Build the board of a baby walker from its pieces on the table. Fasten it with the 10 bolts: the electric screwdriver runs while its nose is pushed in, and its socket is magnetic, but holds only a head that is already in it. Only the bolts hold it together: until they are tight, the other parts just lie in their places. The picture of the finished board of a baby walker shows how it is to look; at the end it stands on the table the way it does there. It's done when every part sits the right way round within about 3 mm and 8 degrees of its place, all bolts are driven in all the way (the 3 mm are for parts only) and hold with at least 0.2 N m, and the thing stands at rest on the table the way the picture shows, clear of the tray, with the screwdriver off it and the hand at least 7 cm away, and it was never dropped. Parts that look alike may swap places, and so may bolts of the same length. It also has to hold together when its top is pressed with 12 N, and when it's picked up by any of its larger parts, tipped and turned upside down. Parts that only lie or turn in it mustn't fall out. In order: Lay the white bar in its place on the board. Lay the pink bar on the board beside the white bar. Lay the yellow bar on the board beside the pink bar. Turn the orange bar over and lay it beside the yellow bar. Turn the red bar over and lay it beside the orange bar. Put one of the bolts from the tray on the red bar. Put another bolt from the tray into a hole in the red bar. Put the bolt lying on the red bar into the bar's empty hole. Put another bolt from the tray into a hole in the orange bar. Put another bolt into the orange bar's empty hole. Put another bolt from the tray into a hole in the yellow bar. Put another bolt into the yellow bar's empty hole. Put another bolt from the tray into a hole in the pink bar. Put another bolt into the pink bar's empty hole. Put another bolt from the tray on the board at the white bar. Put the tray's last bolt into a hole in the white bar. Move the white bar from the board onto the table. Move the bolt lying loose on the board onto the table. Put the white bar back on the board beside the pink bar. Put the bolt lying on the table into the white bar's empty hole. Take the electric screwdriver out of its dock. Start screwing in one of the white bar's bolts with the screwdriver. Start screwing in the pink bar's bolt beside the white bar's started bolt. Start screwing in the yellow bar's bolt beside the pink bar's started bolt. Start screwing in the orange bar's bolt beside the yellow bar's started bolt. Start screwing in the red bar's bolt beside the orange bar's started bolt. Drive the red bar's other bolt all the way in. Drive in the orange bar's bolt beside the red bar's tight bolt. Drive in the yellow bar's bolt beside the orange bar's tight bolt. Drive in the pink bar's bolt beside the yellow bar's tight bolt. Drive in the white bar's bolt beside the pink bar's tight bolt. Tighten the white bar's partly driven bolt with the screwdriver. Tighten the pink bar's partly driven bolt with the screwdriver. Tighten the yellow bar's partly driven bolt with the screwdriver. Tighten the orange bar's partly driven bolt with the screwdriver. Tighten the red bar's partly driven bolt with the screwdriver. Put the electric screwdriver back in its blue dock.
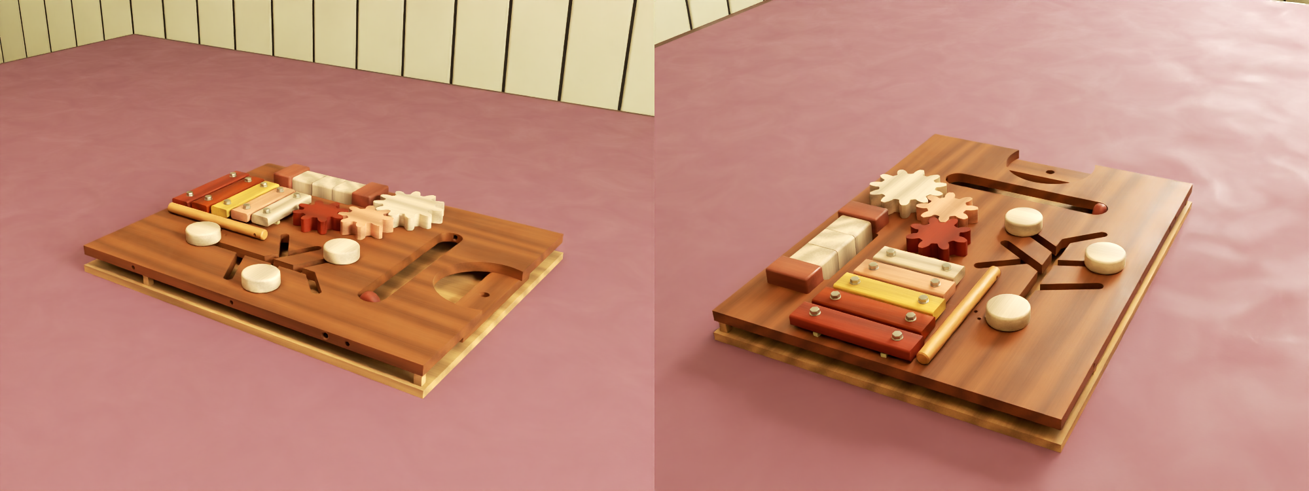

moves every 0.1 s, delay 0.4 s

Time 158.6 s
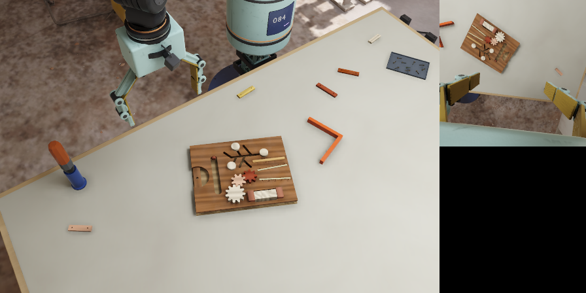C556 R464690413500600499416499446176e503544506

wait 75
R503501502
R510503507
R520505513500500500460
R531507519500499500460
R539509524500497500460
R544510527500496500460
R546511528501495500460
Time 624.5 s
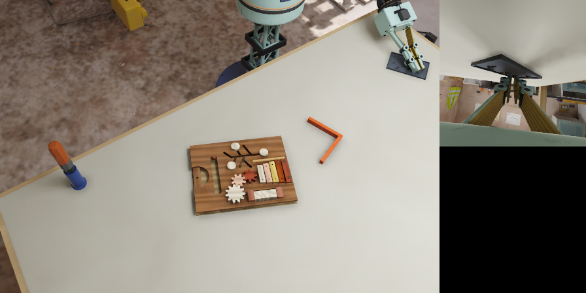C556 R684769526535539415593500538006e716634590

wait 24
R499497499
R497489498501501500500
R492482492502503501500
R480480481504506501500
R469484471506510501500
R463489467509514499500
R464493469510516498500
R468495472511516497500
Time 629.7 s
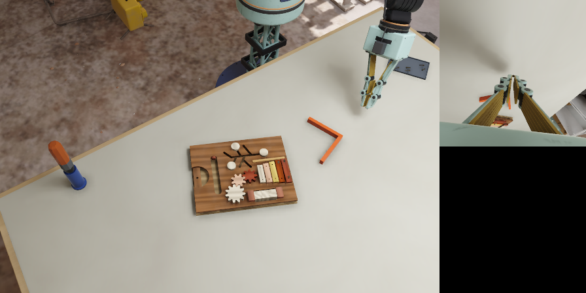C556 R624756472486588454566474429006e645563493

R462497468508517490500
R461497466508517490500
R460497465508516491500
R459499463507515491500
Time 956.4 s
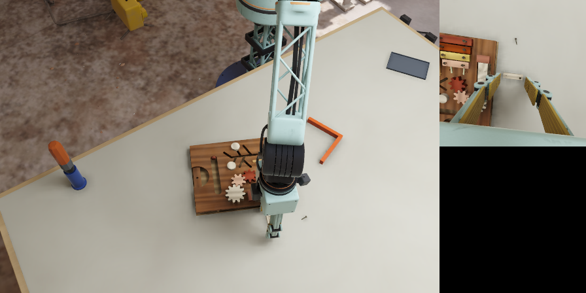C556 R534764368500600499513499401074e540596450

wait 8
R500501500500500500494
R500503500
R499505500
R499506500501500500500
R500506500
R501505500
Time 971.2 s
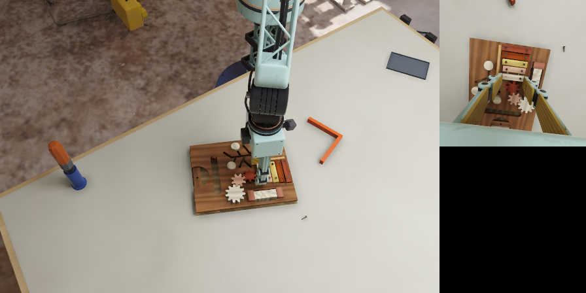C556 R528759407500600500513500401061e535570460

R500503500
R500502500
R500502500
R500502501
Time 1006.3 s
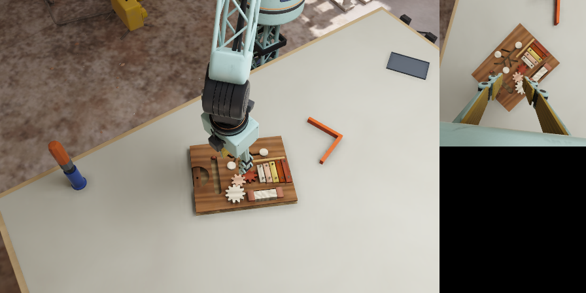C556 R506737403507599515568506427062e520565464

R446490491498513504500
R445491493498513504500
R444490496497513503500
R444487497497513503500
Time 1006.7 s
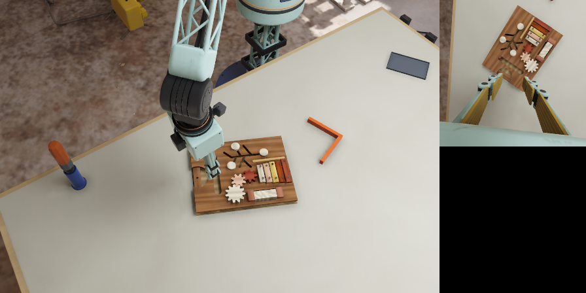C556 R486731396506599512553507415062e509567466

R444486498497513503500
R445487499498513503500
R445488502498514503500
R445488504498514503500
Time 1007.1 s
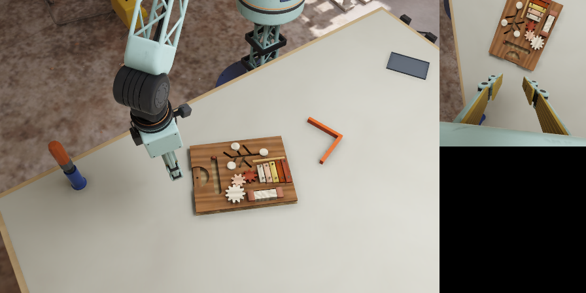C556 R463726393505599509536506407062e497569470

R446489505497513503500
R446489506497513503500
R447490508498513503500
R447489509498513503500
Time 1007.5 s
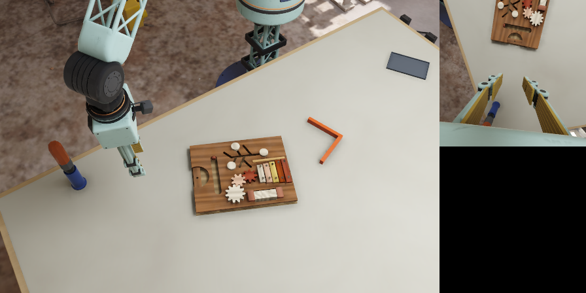C556 R440720393504600506517505401062e485572474

R447489509498513503500
R448489509498512502500
R452490509498509502500
R456492509498507502500
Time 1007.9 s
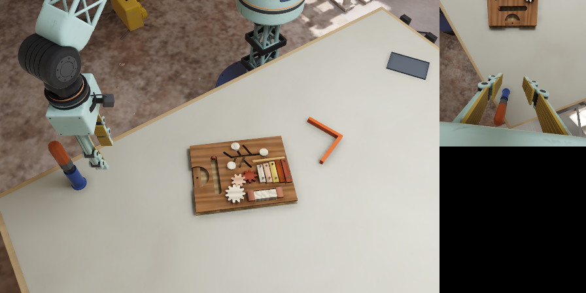C556 R418716396502600502498502400062e473574480

R464493507
R471494505499502501500
R480495504
R487497504
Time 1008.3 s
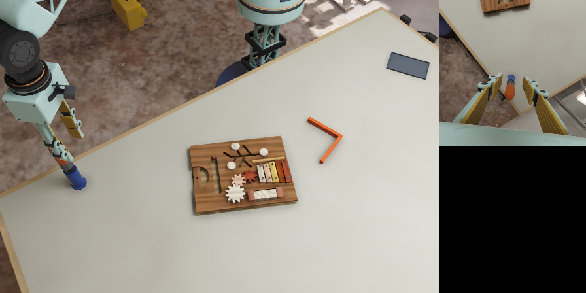C556 R397711400501600500482500402062e462579485

hold
R499500500
hold
hold
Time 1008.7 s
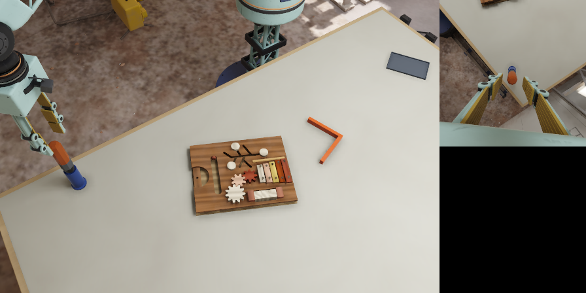C556 R387709402501600499479499402062e456583488

hold
hold
hold
hold
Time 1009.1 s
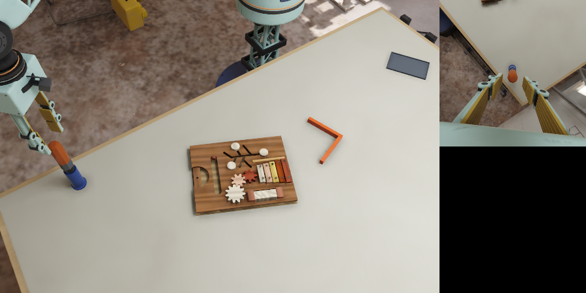C556 R385708403500600498479498402062e455583488

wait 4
R500502500
R500510499500502500500
R500520499500506500500
R499532500500512500500
R499537501500516501500
R499537501500513501500
R501530499500507500500
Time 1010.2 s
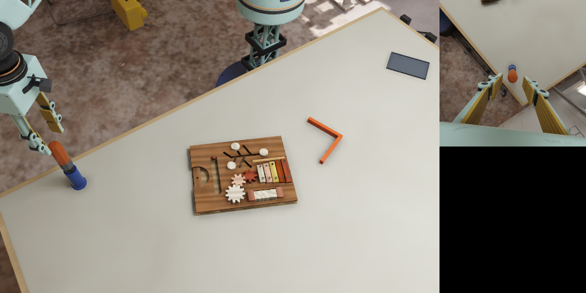C556 R386710403500600498478498402062e455584488

R500521500
R500514500
R500507500
hold
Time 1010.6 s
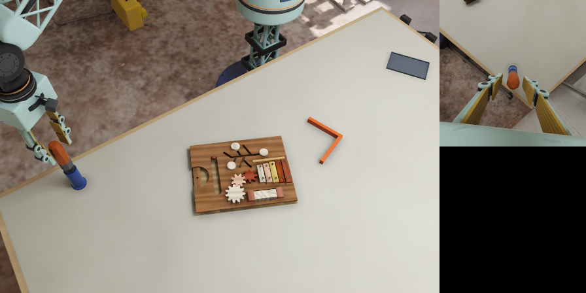C556 R385724403500600499461499408062e454593486

hold
R500500501499500501460
R500500500499500501460
R500499500500500500460
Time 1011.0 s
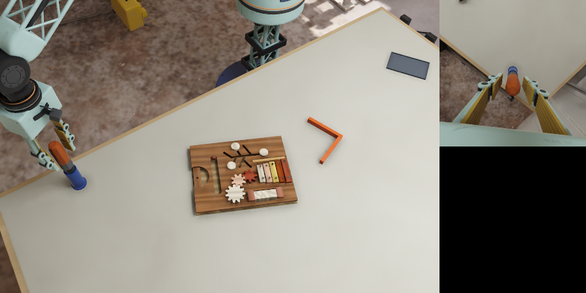C556 R385730403500600499459499409062e453597485

R500499500500500500460
R500500500500500500466
hold
hold
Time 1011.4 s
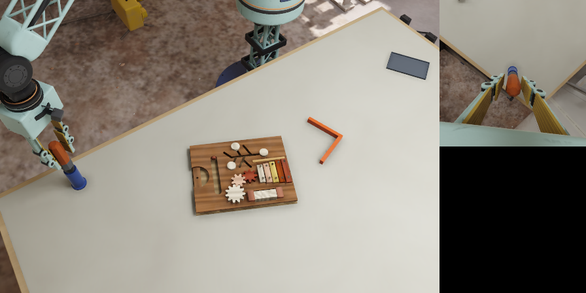C556 R385731403499600499459498409051e453596485

hold
hold
hold
hold
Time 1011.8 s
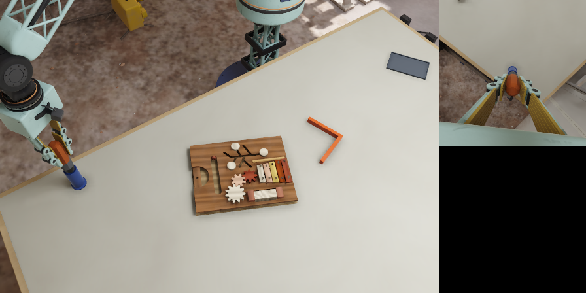C556 R385730403499600498459498409033e453596485

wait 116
R500499500
R500491500
R500480500
R500464501
R500452501
R501446500
R505445499
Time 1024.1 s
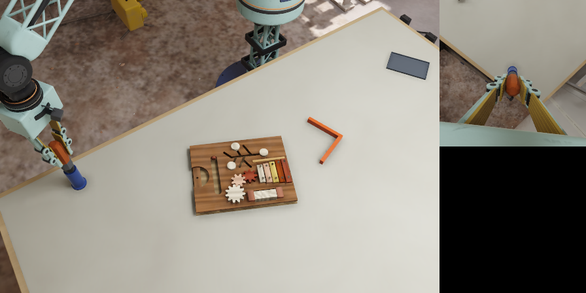C556 R385730403499600499459498409033e453595486

R522456499501502499500
R540469499501504499500
R552482499501507500500
R554489499501509500500
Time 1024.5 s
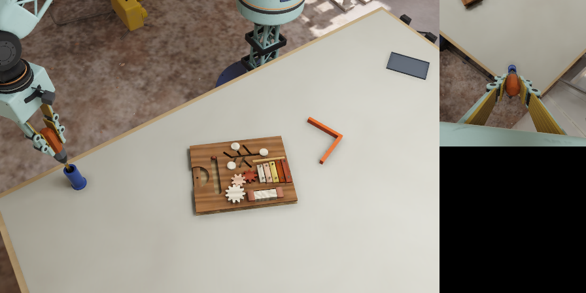C556 R385713403499600498459498409033e455584488

R554495499501511499500
R553498499502512498500
R554500499502512498500
R555501498501512498500
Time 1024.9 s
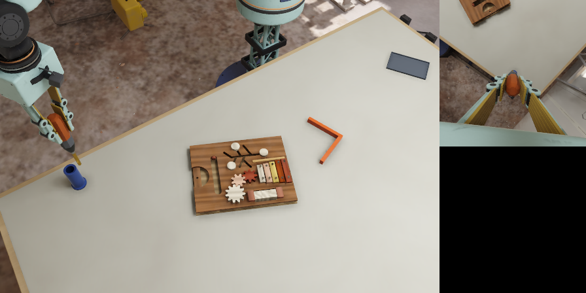C556 R399699402499600497454497411033e465567489

R555502498501512498500
R554502498500512498500
R553503497501513498500
R554503498501513499500
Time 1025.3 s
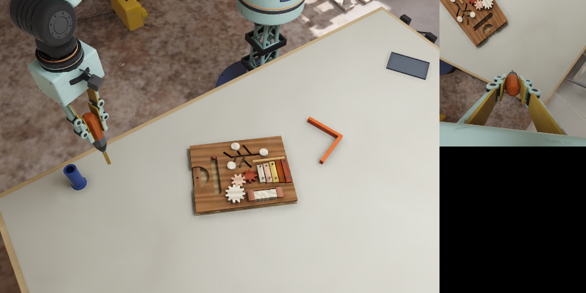C556 R418699402498600498442498419033e477555488

R554502497501512499500
R554503499500512499500
R553503499500513498500
R554504499500512498500
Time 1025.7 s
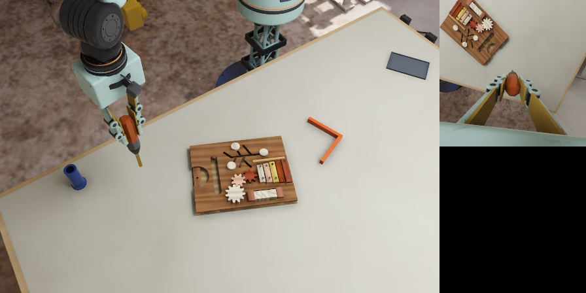C556 R444700401499600498426498432033e489547486

R555503498501512498500
R555503498501512499500
R555502498501513499500
R555503500501513499500
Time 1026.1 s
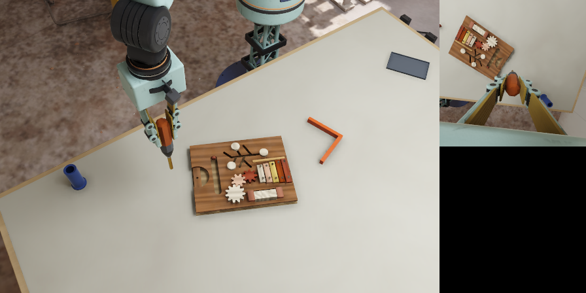C556 R466702400499600498415498447033e502542484

R555504500500512498500
R554505499500512498500
R554506499501512498500
R553508499501511499500
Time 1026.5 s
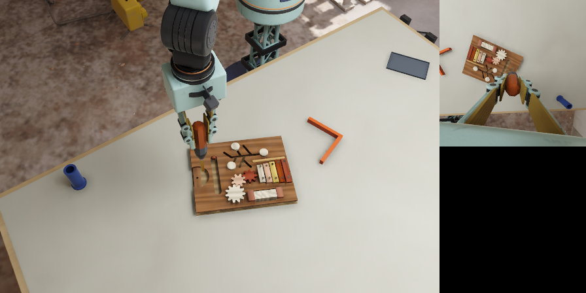C556 R489704399499600499407499463033e514539482

R550511500500508499500
R543514500500505499500
R531518500500503499500
R520521499
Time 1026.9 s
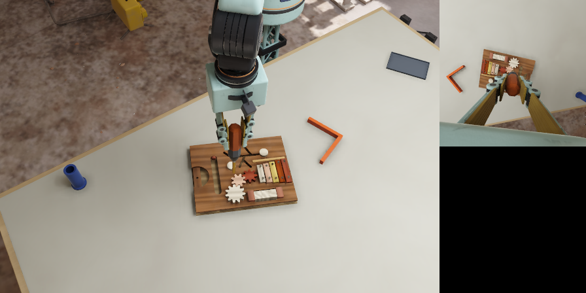C556 R511707398500600499402500481033e527537480

R509519500
R502513501
R499506501
hold
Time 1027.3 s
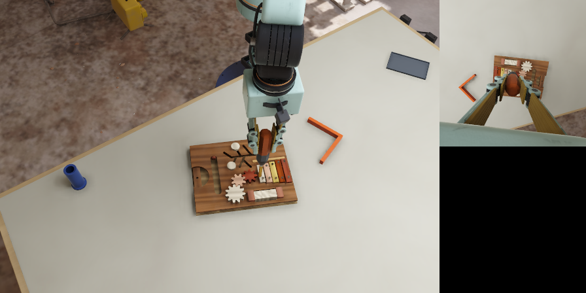C556 R528712398500600499401500489033e538540476

hold
hold
hold
hold
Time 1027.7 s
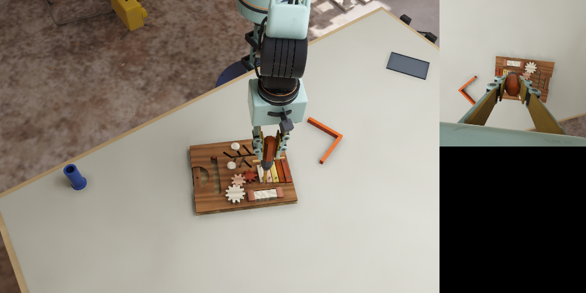C556 R531719398501600499401501490033e539544473

R500499500
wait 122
R500498502
R500497506
R500498509
R499499509
R499501506
R499503504
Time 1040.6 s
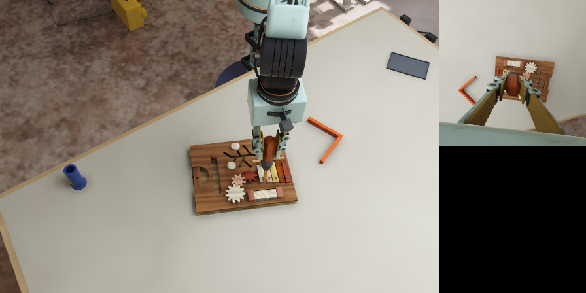C556 R531719399501600499401500490033e539544473

hold
R500500501
hold
hold
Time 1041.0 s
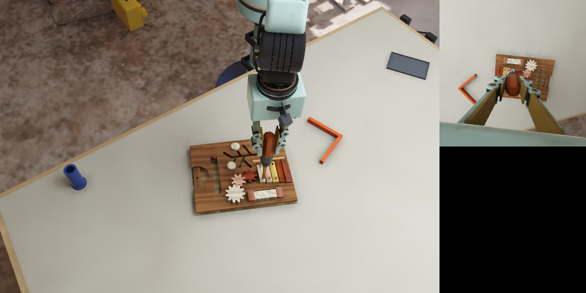C556 R531719401500600499401500490033e539542475

R500499500
hold
hold
hold
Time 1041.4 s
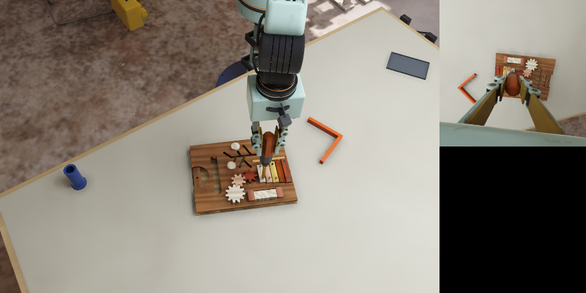C556 R531720402501600499401501490033e538542474

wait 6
R500499500
R500500500
R500501500
hold
R500500500
R500500500
hold
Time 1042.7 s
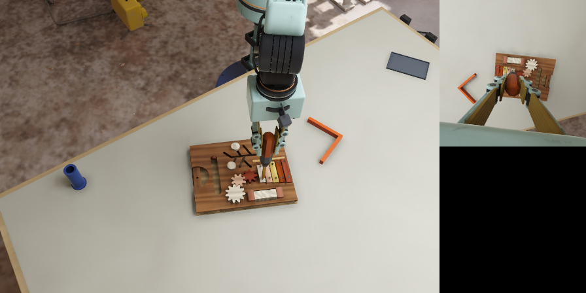C556 R531721402501600499401500490033e538542474

R500499500500498500500
R500499500500492500500
R500499500500485500500
R500499500500481500500
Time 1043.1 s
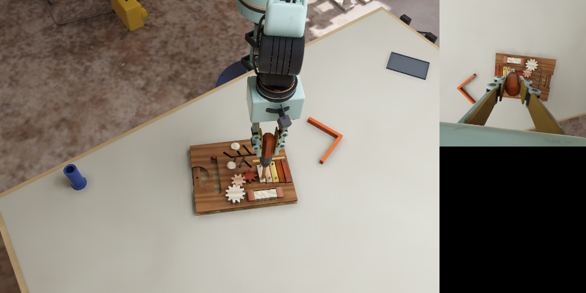C556 R531721402501600499401500490033e538543474

R500499501500480500500
R500500501499481500500
R500500500499483500500
R500498500500490500500
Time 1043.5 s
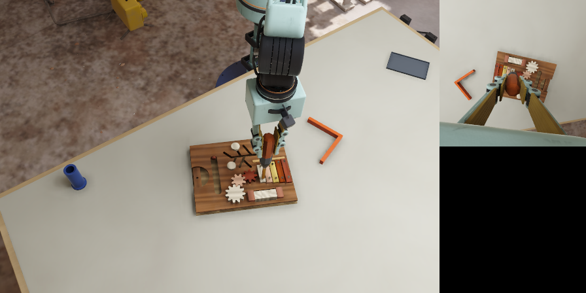C556 R531721402500600500403500476033e538543474

R499498499501498500500
R499499500500508500500
R499500500500515500500
R500501501500519500500
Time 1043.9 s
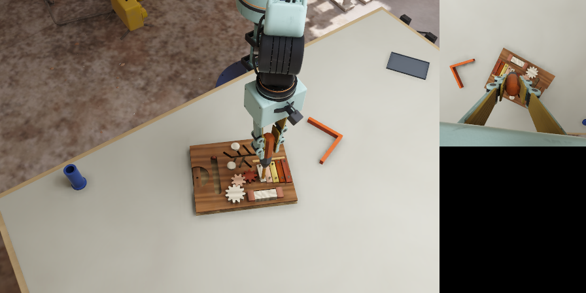C556 R531722403500600499413500451033e538543474

R500501500500520500500
R500501500500519500500
R500501500500517500500
R501500500500511500500
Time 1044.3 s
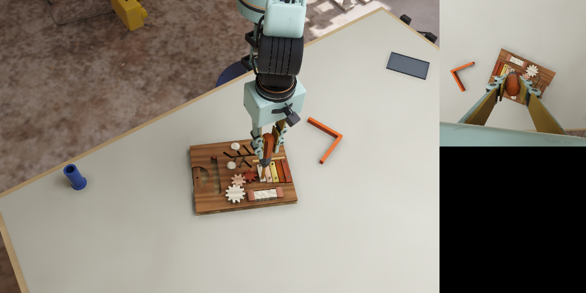C556 R531722402500600499407500464033e538543474

hold
hold
hold
hold
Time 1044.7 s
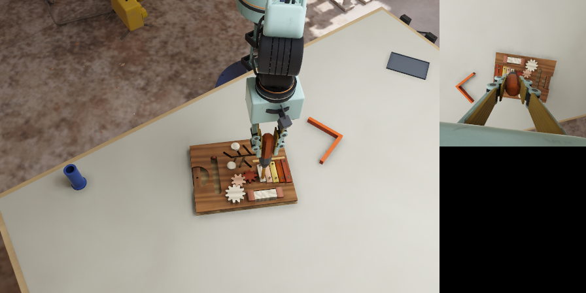C556 R531722402500600499401500489033e538543474

hold
hold
hold
hold
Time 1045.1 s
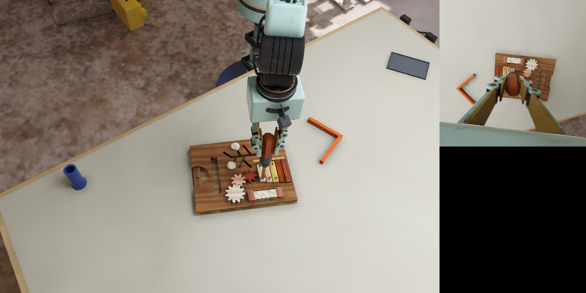C556 R531722402500600499400500490033e538543474

hold
hold
hold
hold
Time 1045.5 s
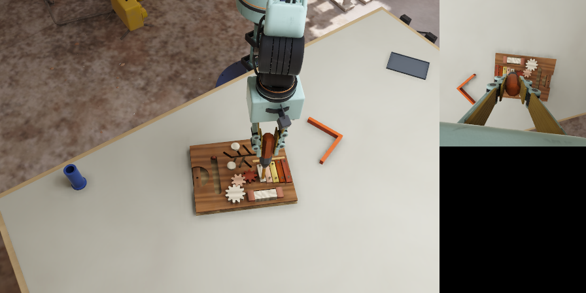C556 R531722402500600499400500490033e538543474

hold
hold
hold
hold
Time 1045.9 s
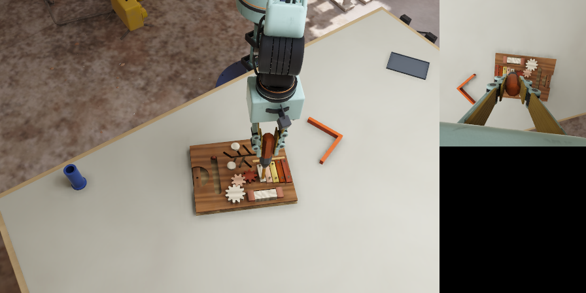C556 R531722402500600499400500490033e538543474

hold
hold
hold
hold
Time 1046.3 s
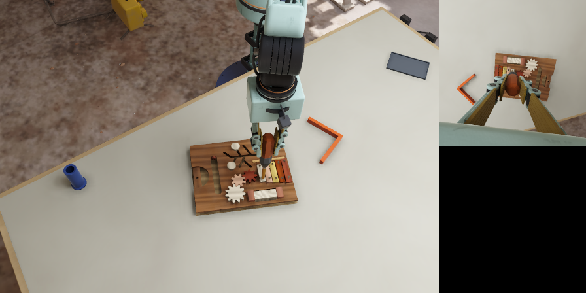C556 R531722402500600499400500490033e538543474

hold
hold
hold
hold
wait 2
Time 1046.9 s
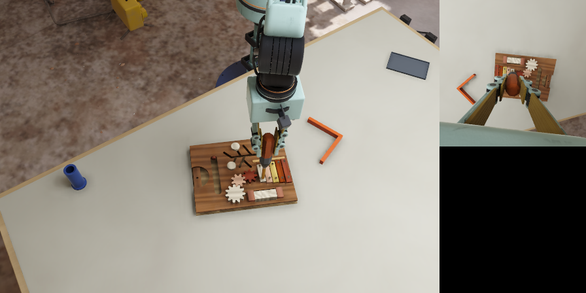C556 R531722402500600499400500490033e538543474

hold
hold
hold
hold
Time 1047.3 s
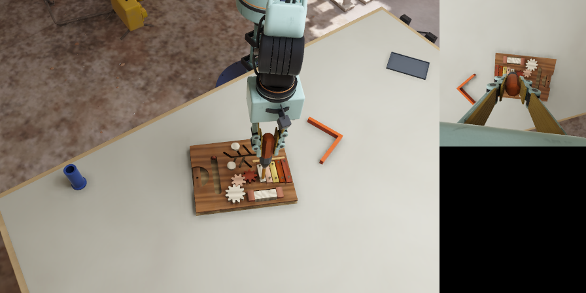C556 R531722402500600499400500490033e538543474

hold
hold
hold
hold
hold
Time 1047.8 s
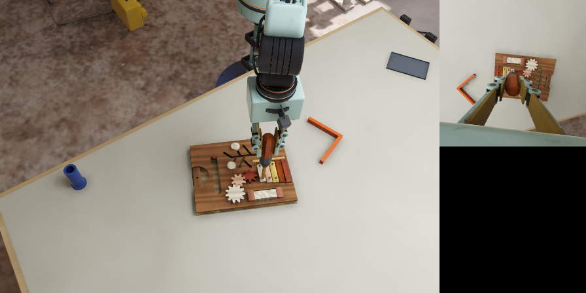C556 R531722402500600499400500490033e538543474

hold
hold
hold
hold
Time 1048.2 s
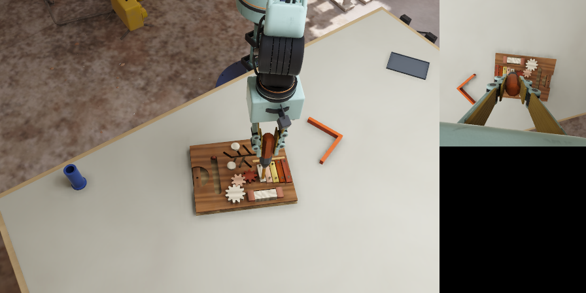C556 R531722402500600499400500490033e538543474

hold
hold
hold
hold
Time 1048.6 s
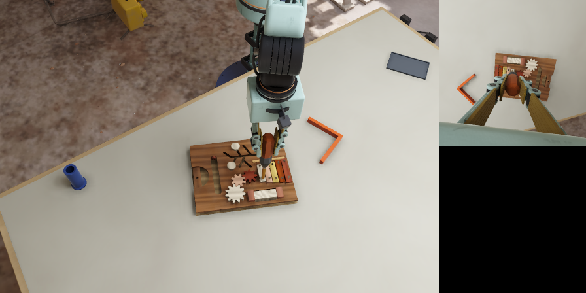C556 R531722402500600499400500490033e538543474

hold
hold
hold
hold
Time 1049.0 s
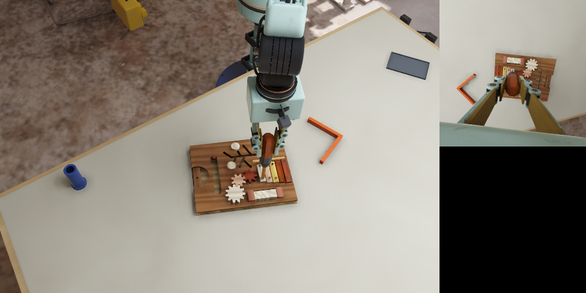C556 R531722402500600499400500490033e538543474

hold
hold
hold
hold
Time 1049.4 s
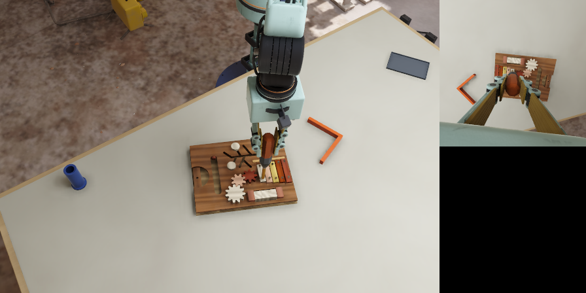C556 R531722402500600499400500490033e538543474

hold
hold
hold
hold
